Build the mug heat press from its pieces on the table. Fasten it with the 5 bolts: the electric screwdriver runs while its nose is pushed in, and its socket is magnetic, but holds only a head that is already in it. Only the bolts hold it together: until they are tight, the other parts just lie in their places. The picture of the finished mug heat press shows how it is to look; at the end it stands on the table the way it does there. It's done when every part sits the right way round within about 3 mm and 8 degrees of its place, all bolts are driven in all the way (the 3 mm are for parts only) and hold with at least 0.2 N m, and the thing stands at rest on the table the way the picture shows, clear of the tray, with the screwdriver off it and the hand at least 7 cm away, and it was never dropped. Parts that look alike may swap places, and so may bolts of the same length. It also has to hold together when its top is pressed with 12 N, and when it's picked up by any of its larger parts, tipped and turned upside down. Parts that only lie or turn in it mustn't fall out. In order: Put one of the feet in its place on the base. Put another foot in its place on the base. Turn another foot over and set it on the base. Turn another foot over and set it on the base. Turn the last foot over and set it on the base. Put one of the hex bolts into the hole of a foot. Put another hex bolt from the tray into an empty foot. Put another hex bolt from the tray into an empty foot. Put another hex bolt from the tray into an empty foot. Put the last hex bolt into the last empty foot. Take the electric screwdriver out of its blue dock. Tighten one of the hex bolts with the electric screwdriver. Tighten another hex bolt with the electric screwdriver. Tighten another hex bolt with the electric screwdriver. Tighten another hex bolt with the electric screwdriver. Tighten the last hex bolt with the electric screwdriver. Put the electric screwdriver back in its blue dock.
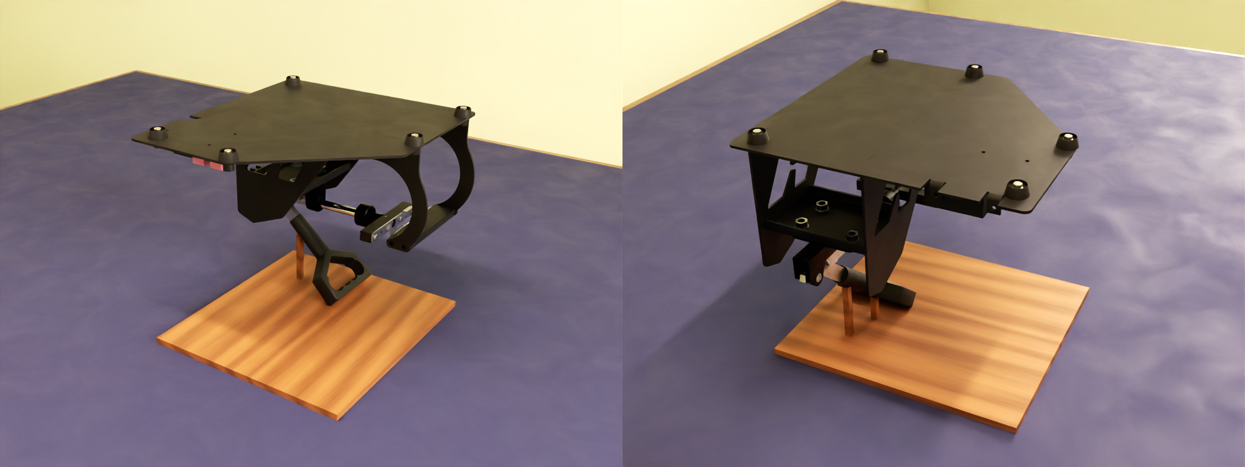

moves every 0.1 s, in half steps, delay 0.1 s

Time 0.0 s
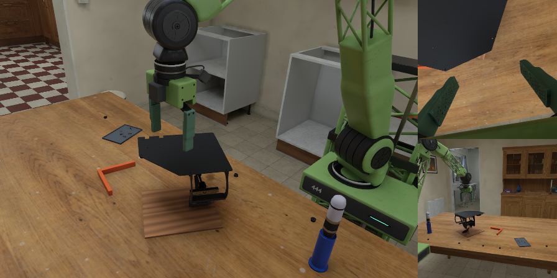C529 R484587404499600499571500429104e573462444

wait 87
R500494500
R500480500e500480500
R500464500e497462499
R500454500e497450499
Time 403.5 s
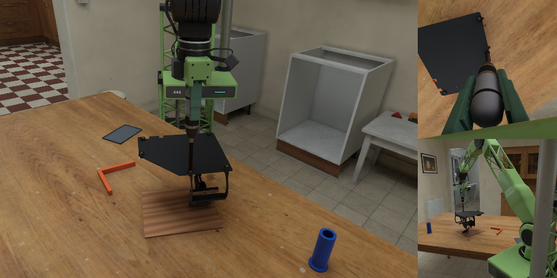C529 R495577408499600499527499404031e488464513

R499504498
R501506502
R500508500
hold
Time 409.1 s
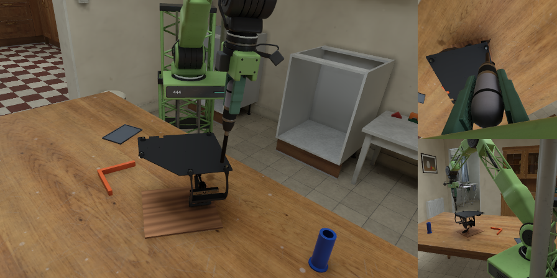C529 R517574412493600500527502404031e501463516

hold
hold
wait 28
R501498502
R504500505497500499500
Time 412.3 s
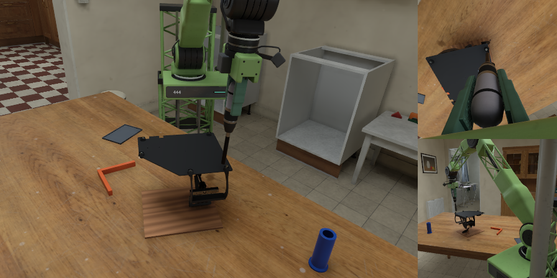C529 R517574412493600500527502404031e501463516

R505502509495500498500
R504502511494498496500
R502504512494498496500
R501504508497500497500
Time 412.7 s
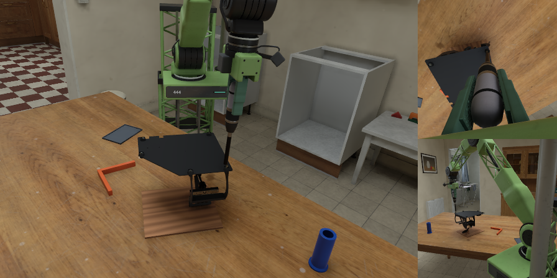C529 R518575414495600496528498404031e501461519

R501504504497500497500
R500504500
R498504501
R500506500
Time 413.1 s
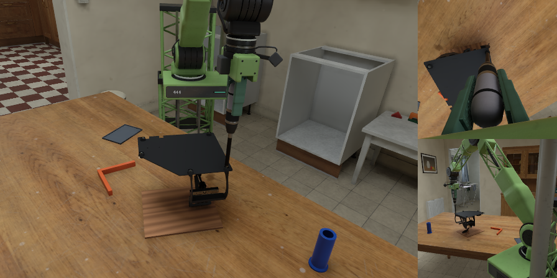C529 R518576414497600495528496404031e500460519

R500510500
R500512500
hold
R499508498
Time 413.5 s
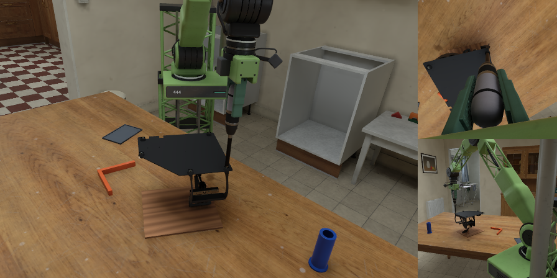C529 R519577415497600495528496404031e500460519

R499506498
R500500500
R500498500
hold
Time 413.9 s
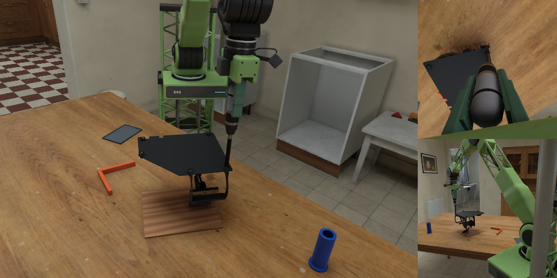C529 R518577414497600495528496404031e501460519

hold
hold
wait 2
R499502496504500499500
R495500493506500498500
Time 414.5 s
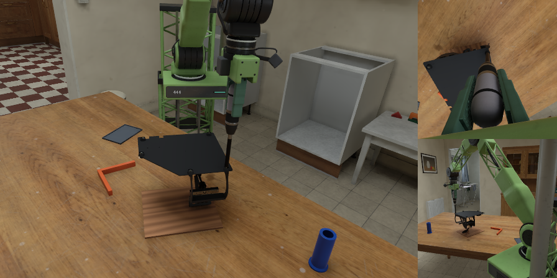C529 R518577414497600496528497404031e500461519

R495500491508500497500
R495502491508500497500
R498504494
R499508498
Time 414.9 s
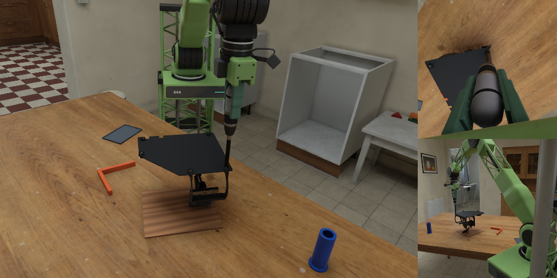C529 R517577412500600501527501404031e499463516

R500510500
R499512498
hold
R500508500
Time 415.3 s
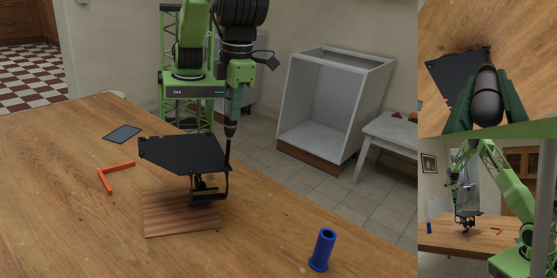C529 R517578412499600501527501404031e499463515

hold
hold
hold
hold
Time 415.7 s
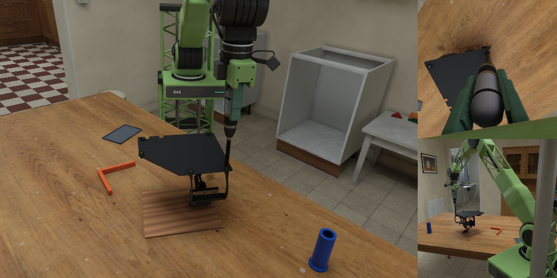C529 R517578413499600500527501404031e499463515

R500508500
hold
hold
hold
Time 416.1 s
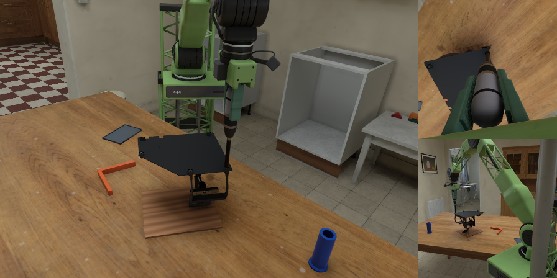C529 R517578413499600500527500404031e499463515

hold
R500508500
hold
hold
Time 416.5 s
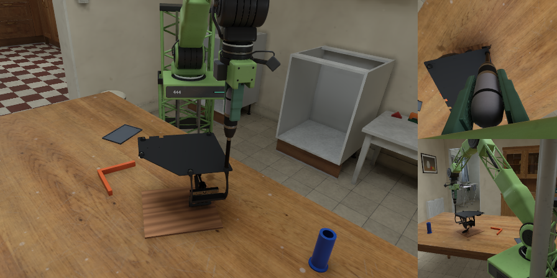C529 R517578413499600500527500404031e499463515

R499508498
hold
hold
hold
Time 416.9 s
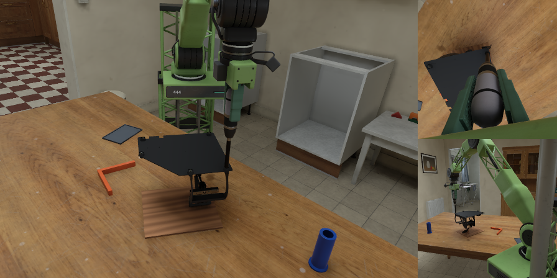C529 R517578412499600501527501404031e499464515

R500508500
hold
hold
hold
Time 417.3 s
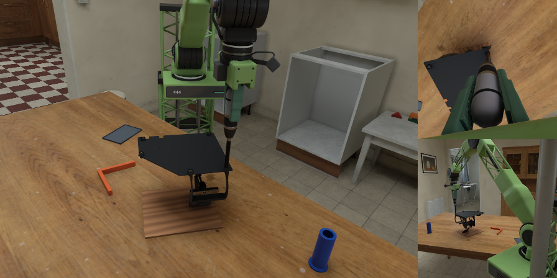C529 R517578413499600500527501404031e500464515

hold
hold
hold
hold
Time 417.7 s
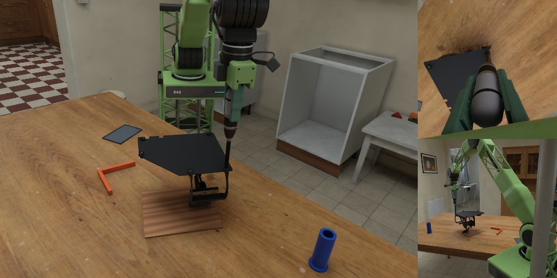C529 R517578413499600500527501404031e499464515

R500508500
hold
hold
hold
